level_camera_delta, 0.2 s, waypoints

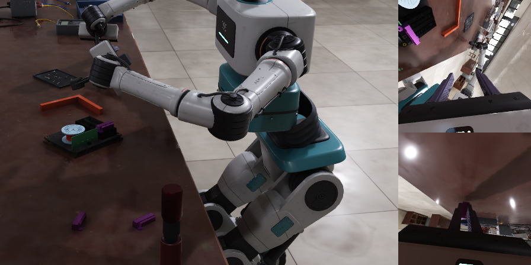R -314 725 2266, 3 64 77, -100 -1 4, 15. L -179 555 1612, 4 25 97, -56 -80 23, 68. Base. Camera 758, 2 42 91, 100 -4 0

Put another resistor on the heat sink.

R503475492494509505492 L500500500
